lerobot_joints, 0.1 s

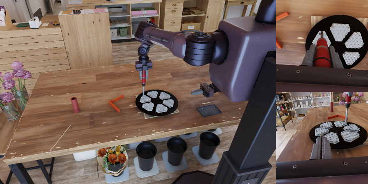R joints 41 31 -91 58 -8 57 -147, 451 -13 882, 0 99 -13, 100 0 0, 2. L joints 89 29 -122 53 -62 18 -60, 607 303 957, 0 0 -100, 1 -100 0, 29. Torso joints 873. Base. Camera -520 563 1644, 80 -16 -58, -20 -98 -1
{"right_j1.pos": 40.5, "right_j2.pos": 31.4, "right_j3.pos": -90.5, "right_j4.pos": 58.1, "right_j5.pos": -7.6, "right_j6.pos": 57.1, "right_j7.pos": -146.6, "right_grip.pos": 2, "left_j1.pos": 89.0, "left_j2.pos": 28.7, "left_j3.pos": -122.1, "left_j4.pos": 53.2, "left_j5.pos": -62.0, "left_j6.pos": 18.0, "left_j7.pos": -60.3, "left_grip.pos": 27, "t1.pos": 873.3, "forward.pos": 0.0, "left.pos": 0.0, "turn_left.pos": 0.0}

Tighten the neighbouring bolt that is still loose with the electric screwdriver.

{"right_j1.pos": 40.6, "right_j2.pos": 31.4, "right_j3.pos": -90.5, "right_j4.pos": 58.1, "right_j5.pos": -7.7, "right_j6.pos": 57.2, "right_j7.pos": -146.6, "right_grip.pos": 0, "left_j1.pos": 88.7, "left_j2.pos": 28.7, "left_j3.pos": -122.2, "left_j4.pos": 53.1, "left_j5.pos": -61.6, "left_j6.pos": 18.0, "left_j7.pos": -60.6, "left_grip.pos": 0, "t1.pos": 873.1, "forward.pos": 0.0, "left.pos": 0.0, "turn_left.pos": 0.0}
